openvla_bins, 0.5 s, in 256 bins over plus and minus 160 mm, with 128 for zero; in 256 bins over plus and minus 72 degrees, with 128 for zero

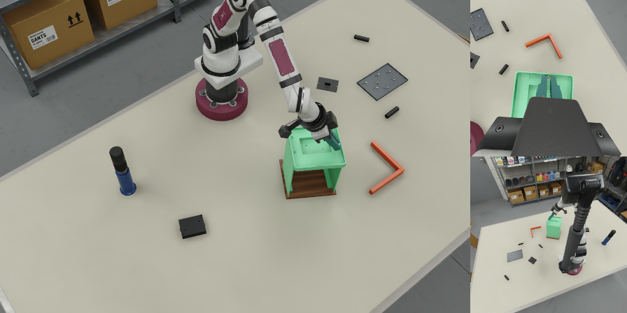R 265 -33 1411, 49 39 78, 10 86 -50, 6. Camera 2135, 0 -54 -84

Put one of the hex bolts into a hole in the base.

129 131 134 128 128 128 1
